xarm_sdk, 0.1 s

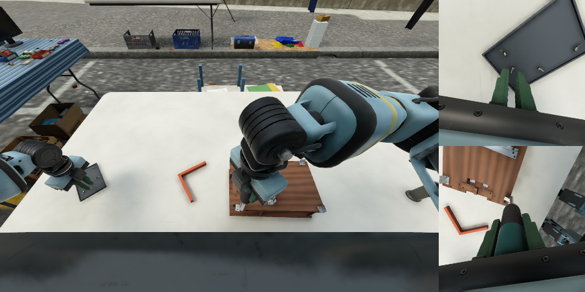R 304 -70 249, 1 -1 -100, -86 -51 0, 33. L 413 514 40, -1 0 -100, 99 -15 -1, 11. Base. Camera 154 0 613, 62 0 -78, 0 -100 0
right.set_servo_cartesian([304.2, -70.4, 249.1, -179.9, -0.6, -59.4])
right.set_gripper_position(252)
left.set_servo_cartesian([413.1, 514.2, 39.5, -179.3, -0.1, 81.4])
left.set_gripper_position(88)
base.move(0.0, 0.0, 0.0)

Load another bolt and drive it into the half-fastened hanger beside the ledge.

right.set_servo_cartesian([303.2, -66.4, 250.1, -179.8, -0.6, -59.4])
right.set_gripper_position(0)
left.set_servo_cartesian([413.1, 514.3, 39.6, -179.3, -0.1, 81.3])
base.move(-0.1, 0.2, 0.0)
